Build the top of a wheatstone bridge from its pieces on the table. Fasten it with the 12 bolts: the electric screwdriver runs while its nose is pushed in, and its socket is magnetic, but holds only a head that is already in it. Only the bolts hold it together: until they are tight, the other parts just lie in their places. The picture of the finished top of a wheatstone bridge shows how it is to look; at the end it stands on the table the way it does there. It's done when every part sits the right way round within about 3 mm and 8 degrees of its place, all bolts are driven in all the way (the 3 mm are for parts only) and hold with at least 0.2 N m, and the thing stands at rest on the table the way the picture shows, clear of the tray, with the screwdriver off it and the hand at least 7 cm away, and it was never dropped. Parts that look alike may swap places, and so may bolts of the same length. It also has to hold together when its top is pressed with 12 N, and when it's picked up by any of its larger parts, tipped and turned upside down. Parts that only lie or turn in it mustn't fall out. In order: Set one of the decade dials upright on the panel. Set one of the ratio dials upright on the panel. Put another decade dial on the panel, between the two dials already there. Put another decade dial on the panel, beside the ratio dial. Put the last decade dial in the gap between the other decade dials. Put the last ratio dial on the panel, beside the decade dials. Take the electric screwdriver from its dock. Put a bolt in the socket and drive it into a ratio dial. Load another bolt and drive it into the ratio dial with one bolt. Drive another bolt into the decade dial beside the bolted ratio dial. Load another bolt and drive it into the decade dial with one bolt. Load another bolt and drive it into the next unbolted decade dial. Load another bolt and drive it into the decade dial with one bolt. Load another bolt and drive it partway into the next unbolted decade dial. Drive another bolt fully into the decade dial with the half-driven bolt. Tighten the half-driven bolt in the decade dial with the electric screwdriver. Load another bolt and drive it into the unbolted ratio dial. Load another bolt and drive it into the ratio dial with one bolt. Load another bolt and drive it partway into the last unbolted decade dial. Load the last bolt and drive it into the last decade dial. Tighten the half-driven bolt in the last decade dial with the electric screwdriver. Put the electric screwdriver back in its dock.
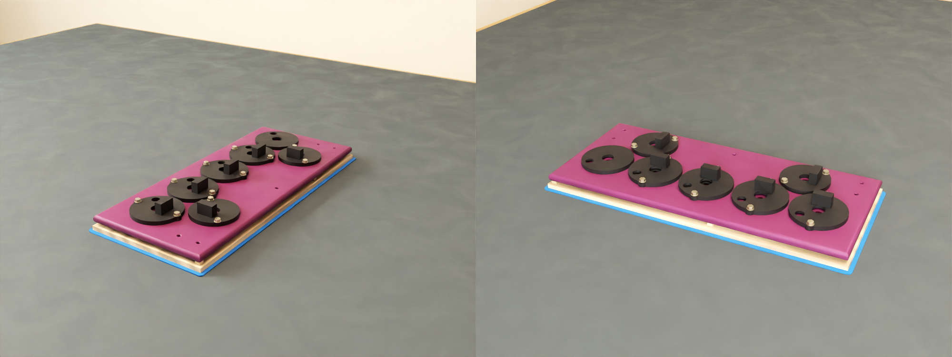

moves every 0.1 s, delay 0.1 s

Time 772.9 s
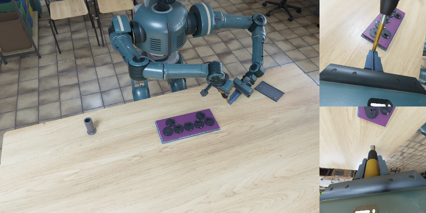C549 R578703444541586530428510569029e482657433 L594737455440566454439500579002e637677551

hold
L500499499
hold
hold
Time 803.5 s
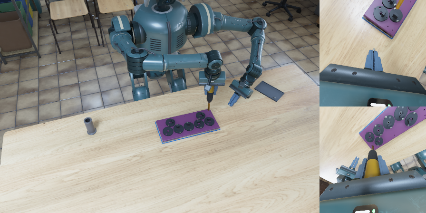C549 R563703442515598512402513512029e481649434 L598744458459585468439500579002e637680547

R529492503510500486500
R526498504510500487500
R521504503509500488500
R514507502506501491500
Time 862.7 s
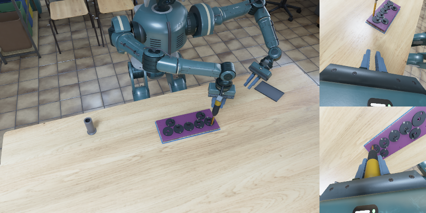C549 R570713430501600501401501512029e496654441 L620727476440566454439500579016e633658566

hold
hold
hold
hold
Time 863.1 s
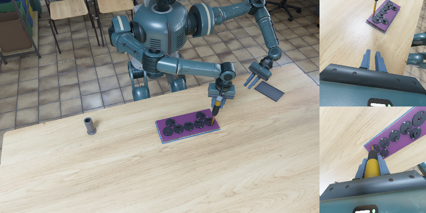C549 R570714430501600501401501512029e496655441 L620727476440566454439500579016e633658566

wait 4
R500500500
R500501500
R500503500
R500506500
R500507501
R500508501
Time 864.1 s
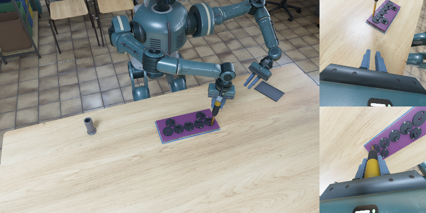C549 R570714430501600501401501512029e496655441 L620727476440566454439500579016e633658566

R500507500
R500508500
hold
R500509500
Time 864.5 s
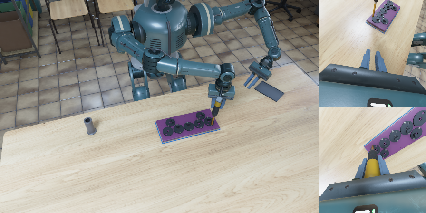C549 R570715430501600501401501512029e496655441 L620727476440566454439500579016e633658566

hold
hold
R500509500
hold
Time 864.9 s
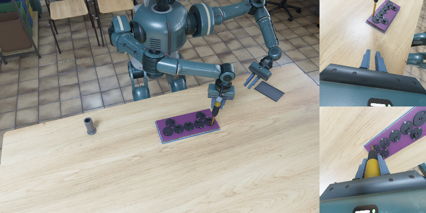C549 R570715430501600501401501512029e496655441 L620727476440566454439500579016e633658566

R500510500
hold
hold
R500510500
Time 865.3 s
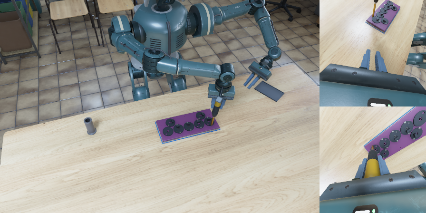C549 R570715430501600501401501512029e496656441 L620727476440566454439500579016e633658566

hold
R499510500
hold
hold
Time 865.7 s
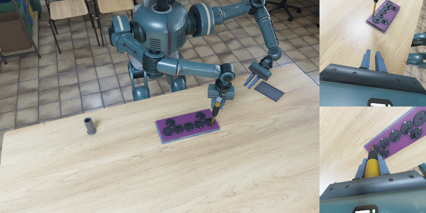C549 R570715430501600501401501512029e496656441 L620727476440566454439500579016e633658566

R500510500
hold
hold
hold
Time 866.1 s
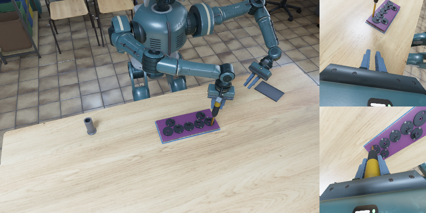C549 R570715430501600501401501512029e496656441 L620727476441566454439500579016e633658566

hold
hold
hold
hold
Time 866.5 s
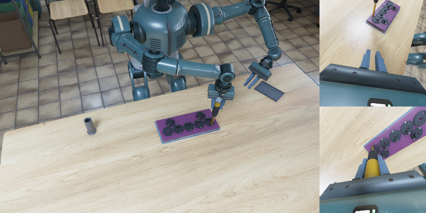C549 R570716430501600501401501512029e496656441 L620727476440566454439500579016e633658566

hold
hold
hold
hold
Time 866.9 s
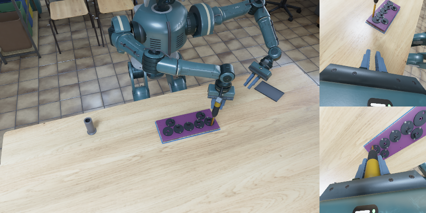C549 R570716430501600501401501512029e496656441 L620727476440566454439500579016e633658566

hold
hold
hold
hold
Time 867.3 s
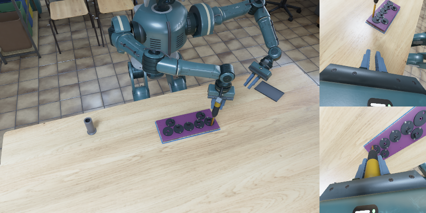C549 R570716430501600501401501512029e496656441 L620727476440566454439500579016e633658566

hold
hold
hold
hold
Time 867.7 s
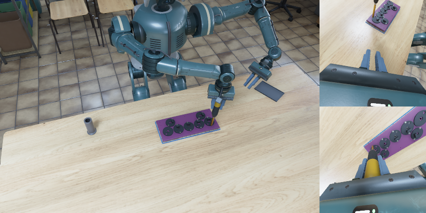C549 R570716430501600501401501512029e496656441 L620727476440566454439500579016e633658566

hold
hold
hold
hold
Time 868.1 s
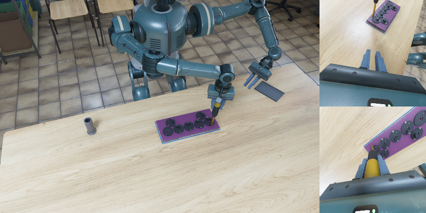C549 R570716430501600501401501512029e496656441 L620727476440566454439500579016e633658566

hold
hold
hold
hold
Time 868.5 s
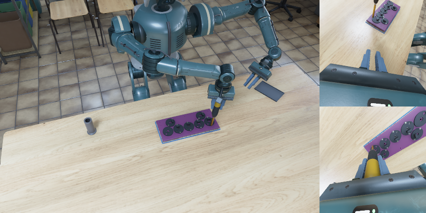C549 R570716430501600501401501511029e496656441 L620727476440566454439500579016e633658566

hold
hold
hold
hold
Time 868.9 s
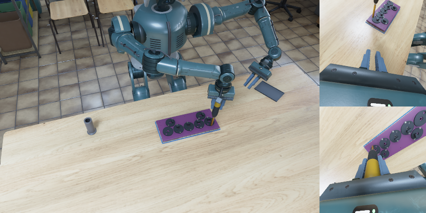C549 R570716430501600501401501512029e496656441 L620727476440566454439500579016e633658566

hold
hold
R500505500
R500500500
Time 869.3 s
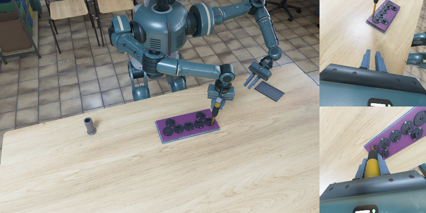C549 R570716430501600501401501512029e496656441 L620727476440566454439500579016e633658566

R500494502
R499488505
R497483511
R494485520
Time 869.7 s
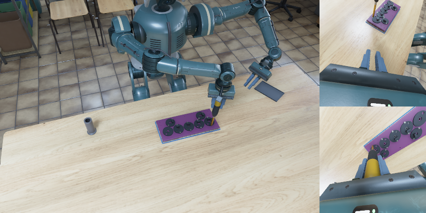C549 R570714431501600500401501512029e495654441 L620727476440566454439500579016e633658566

R492495523
R493501522
R494504517
R497506509
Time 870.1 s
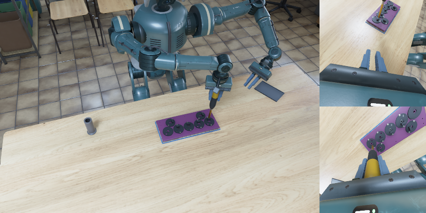C549 R567711440501600501401501512029e492651439 L620727476440566454439500579016e633658566

R499507503
R500507502
R500505501
R500504500
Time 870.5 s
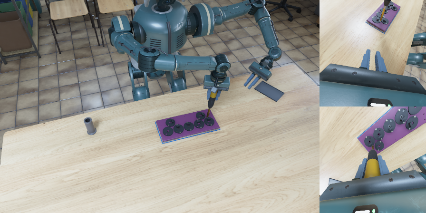C549 R566714443501600501401501512029e491652439 L620727476440566454439500579016e633658566

R500505499
R500507499
R500507499
R499507500
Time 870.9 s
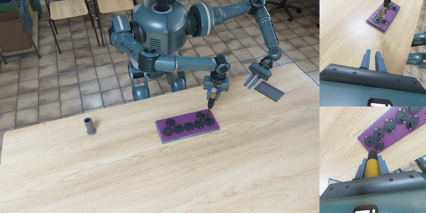C549 R566715443501600501401501512029e492653439 L620727476440566454439500579016e633658566

R499507501
R500508502
R501509500
R500508500
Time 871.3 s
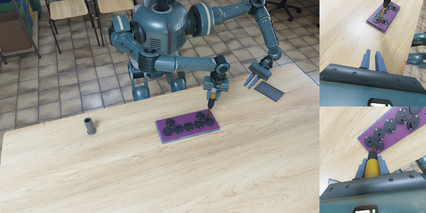C549 R566715443501600500401501512029e492653439 L620727476440566454439500579016e633658566

hold
hold
hold
hold
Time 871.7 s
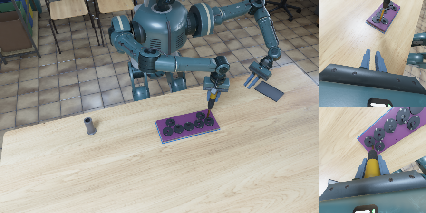C549 R566716443501600501401501512029e492653439 L620727476440566454439500579016e633658566

hold
hold
hold
hold
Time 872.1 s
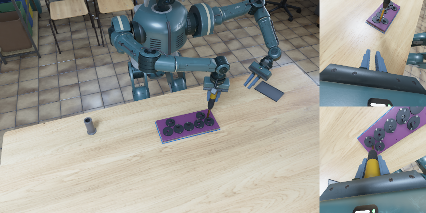C549 R566716443501600501401501512029e492653439 L620727476440566454439500579016e633658566

hold
hold
hold
hold
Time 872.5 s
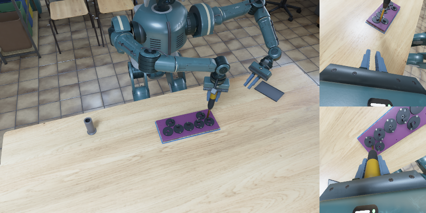C549 R566716443501600501401501512029e492653439 L620727476440566454439500579016e633658566

hold
hold
hold
hold
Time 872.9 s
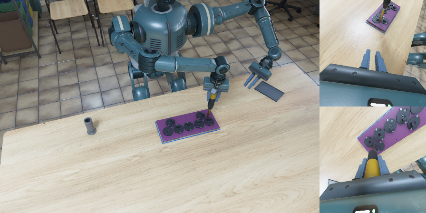C549 R566716443501600501401501512029e492653439 L620727476440566454439500579016e633658566

hold
hold
hold
hold
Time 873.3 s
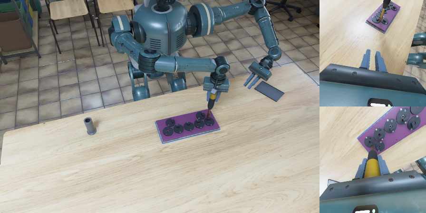C549 R566716443501600501401501511029e492653439 L620727476440566454439500579016e633658566

hold
hold
hold
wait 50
R500505500
